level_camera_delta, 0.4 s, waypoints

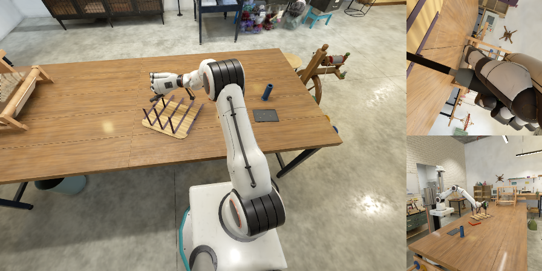R -292 637 775, -62 31 72, -77 -9 -63, 0, tips 92 136 112, 31 57 103, 8 54 81, -17 57 78, -41 64 74. Base. Camera 789, 0 85 53, 100 0 0

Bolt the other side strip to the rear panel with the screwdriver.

R500504500501501501500t500500501i500501495m500501499r500501498l500500500 B500500500
